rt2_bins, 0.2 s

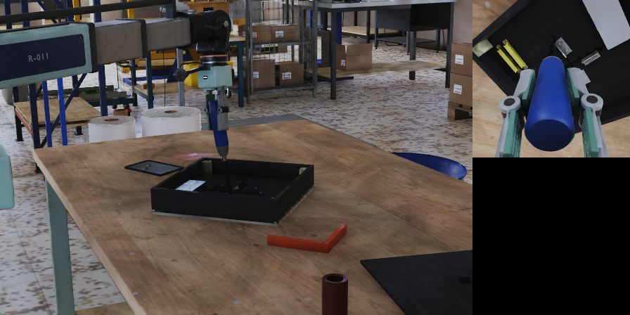R 670 294 204, -2 -15 -99, -24 96 -14, 31. Base. Camera 16 -1396 583, 37 90 -25, 92 -39 -2

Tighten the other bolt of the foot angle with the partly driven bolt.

0 127 129 128 128 128 128 198 128 128 128
